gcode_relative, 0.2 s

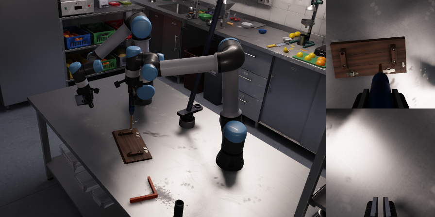R 432 -468 821, -27 11 -96, 77 62 -15, 7. L 389 -51 1032, 1 -1 -100, -38 -92 1, 32. Camera 1267 1269 1892, -56 -67 -50, -79 62 5

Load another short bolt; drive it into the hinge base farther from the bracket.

T1 G91 G1 X-2.6 Y-45.9 Z0.9 A-2.4 B-4.2 C-3.7 S8.7
T2 G91 G1 X0.0 Y-0.1 Z0.0 A0.0 B0.0 C0.0 S22.6
